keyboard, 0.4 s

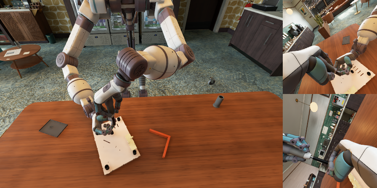R -145 564 367, 95 -21 -21, -20 6 -98, 0, tips 24 51 133, 28 67 135, 9 56 79. L -141 444 363, 5 100 -3, 95 -4 32, 16, tips 23 -38 152, 34 -80 154, 8 -69 151. Base. Camera 1487, -1 68 73, 100 2 0

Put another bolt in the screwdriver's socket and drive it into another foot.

R> f1 w1 L> r7 x15
